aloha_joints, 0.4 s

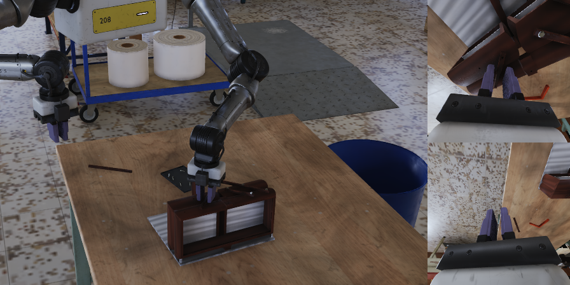R joints 45 74 -56 129 75 -90 52, 369 -350 419, 0 0 -100, 0 100 0, 12. L joints 49 12 -81 73 51 -79 8, 492 15 181, 0 0 -100, 81 59 0, 20. Torso joints 582. Base. Camera 1778 -906 1174, -71 52 -46, 58 81 2
[0.850, 0.209, -1.411, 1.282, 0.890, -1.372, 0.141, 0.21, 0.792, 1.290, -0.982, 2.258, 1.310, -1.565, 0.909, 0.13, 0.582, 0.000, 0.000, 0.000]

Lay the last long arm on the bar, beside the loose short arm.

[0.848, 0.265, -1.441, 1.482, 0.857, -1.452, 0.274, 0.25, 0.789, 1.291, -0.984, 2.257, 1.306, -1.561, 0.909, 0.13, 0.584, 0.000, 0.000, 0.000]
